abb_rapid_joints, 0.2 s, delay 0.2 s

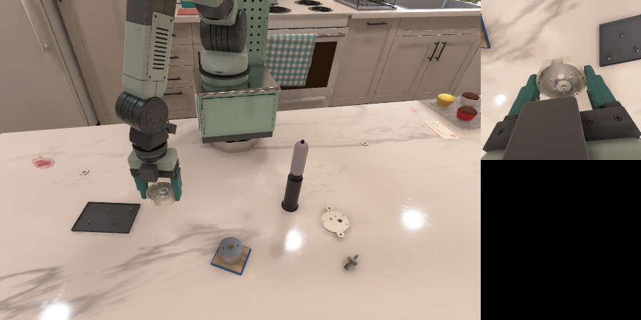R joints 23 42 -9 119 17 20 -31, 358 -240 110, 0 0 -100, -26 -97 0, 70. Camera 847 -150 596, -76 16 -63, 19 98 2
MoveAbsJ [23.3,42.5,-8.6,118.6,17.0,20.2,-31.1], vmax, fine, tool0;
g_MoveTo 70.4;

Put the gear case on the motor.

MoveAbsJ [9.4,45.7,-10.5,111.0,17.9,25.1,-20.4], vmax, fine, tool0;
g_MoveTo 55.0;
